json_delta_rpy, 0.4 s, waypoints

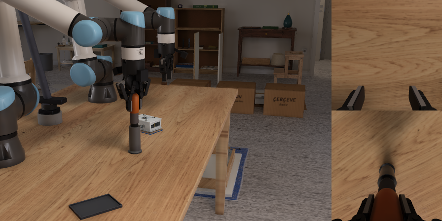R 459 -237 173, -1 0 -100, 50 87 -1, 34. L 442 260 171, 1 1 -100, -5 -100 -1, 60. Camera 910 -1527 524, -25 93 -27, 97 26 0

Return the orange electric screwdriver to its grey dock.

{"right": {"position": {"x": -1.1, "y": -0.1, "z": -1.1}, "rotation": {"roll": -0.5, "pitch": 0.1, "yaw": -0.3}, "grip": 0.70}, "left": {"position": {"x": -0.2, "y": 0.2, "z": -0.1}}}
